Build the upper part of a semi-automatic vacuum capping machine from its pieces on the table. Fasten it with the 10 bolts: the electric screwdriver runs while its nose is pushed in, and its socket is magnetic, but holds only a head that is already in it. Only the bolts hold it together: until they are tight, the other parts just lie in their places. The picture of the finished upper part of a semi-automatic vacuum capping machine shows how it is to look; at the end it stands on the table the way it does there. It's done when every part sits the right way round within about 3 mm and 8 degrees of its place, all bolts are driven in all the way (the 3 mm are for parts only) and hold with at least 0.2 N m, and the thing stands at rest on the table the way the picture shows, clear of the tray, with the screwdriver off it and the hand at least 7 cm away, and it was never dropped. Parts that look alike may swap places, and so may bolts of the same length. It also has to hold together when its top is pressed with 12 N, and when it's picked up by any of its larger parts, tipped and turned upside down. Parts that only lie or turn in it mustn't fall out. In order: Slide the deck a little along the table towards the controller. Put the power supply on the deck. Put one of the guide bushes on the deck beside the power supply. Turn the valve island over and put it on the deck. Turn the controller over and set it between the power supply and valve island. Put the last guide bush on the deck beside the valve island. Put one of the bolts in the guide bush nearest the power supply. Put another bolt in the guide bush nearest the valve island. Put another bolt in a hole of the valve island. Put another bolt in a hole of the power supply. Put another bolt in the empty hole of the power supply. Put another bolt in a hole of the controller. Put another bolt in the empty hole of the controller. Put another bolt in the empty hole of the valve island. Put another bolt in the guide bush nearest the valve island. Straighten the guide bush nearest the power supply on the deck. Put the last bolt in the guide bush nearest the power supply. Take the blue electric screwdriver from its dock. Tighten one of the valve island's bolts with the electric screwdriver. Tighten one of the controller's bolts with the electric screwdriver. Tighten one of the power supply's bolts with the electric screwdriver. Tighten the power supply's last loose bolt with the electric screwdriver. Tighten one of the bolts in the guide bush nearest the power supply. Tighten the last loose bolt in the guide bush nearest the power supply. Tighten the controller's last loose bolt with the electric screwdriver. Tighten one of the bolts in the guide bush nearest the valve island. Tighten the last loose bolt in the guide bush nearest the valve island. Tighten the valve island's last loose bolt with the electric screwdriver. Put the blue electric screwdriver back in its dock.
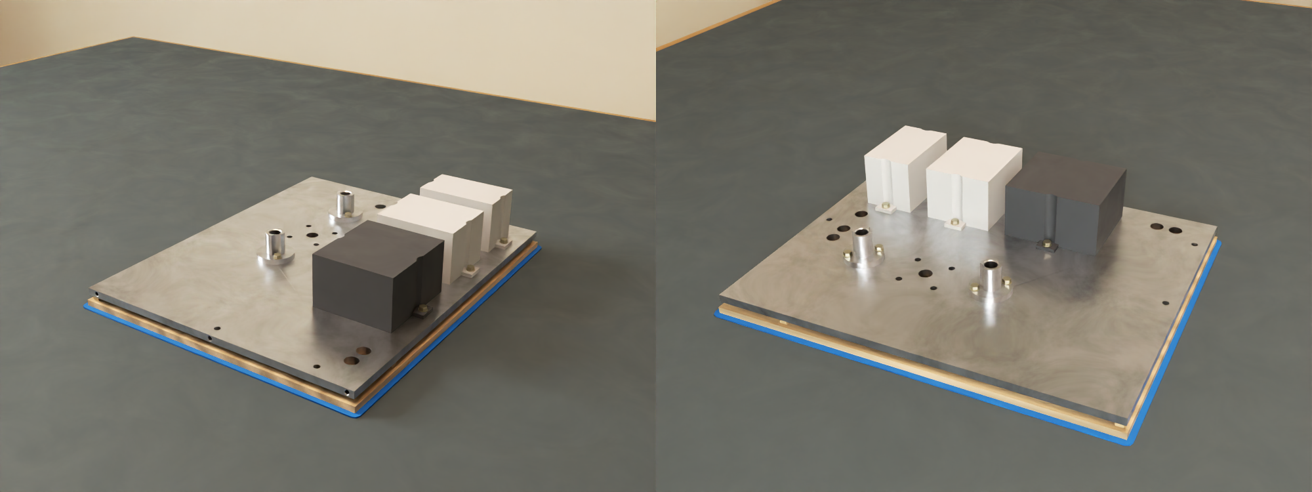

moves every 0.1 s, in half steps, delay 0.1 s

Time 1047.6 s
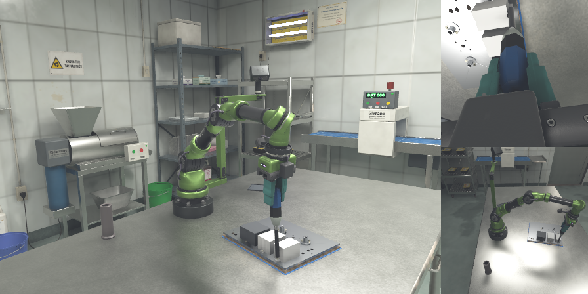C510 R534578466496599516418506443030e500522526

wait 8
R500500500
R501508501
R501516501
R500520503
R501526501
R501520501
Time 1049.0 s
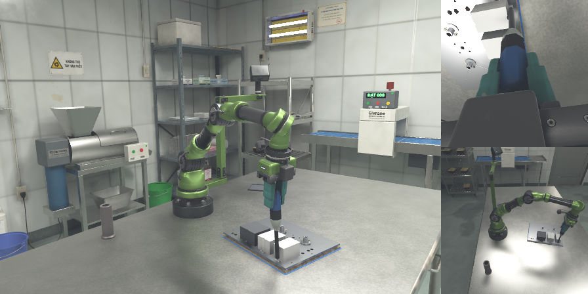C510 R534580467496599516418506443030e500522526

R501516501
hold
R500514500
hold
hold
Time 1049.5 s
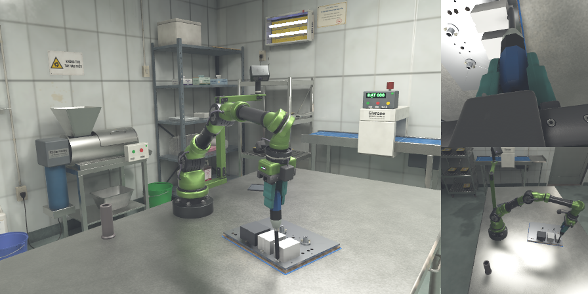C510 R534580467496599516418506443030e500522526

hold
hold
hold
hold
R501514501
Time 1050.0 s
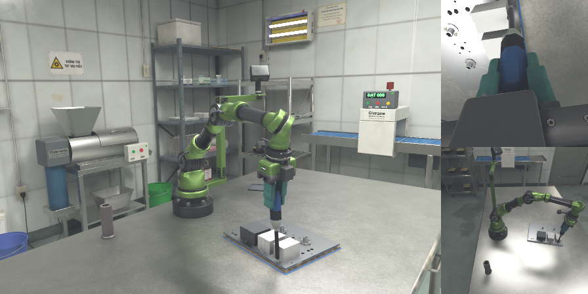C510 R534580467496599516418506443030e500522526

hold
hold
hold
hold
hold
